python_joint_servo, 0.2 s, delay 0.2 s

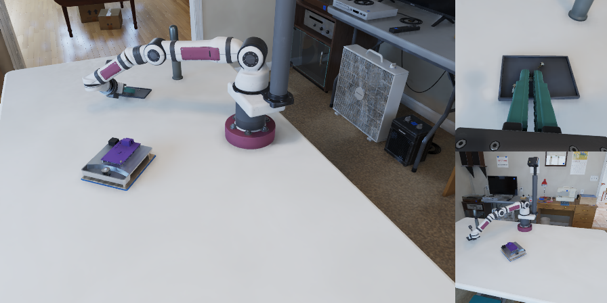R joints 34 87 36 -87 94 -86, 321 -459 17, -57 -63 -53, -74 67 0, 6. Camera 478 984 721, -30 -75 -59, -93 38 0
arm.servo_j([0.589, 1.520, 0.633, -1.520, 1.649, -1.495])
arm.gripper.move(0.006)

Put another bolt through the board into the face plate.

arm.servo_j([0.588, 1.439, 0.731, -1.497, 1.627, -1.476])
arm.gripper.move(0.000)
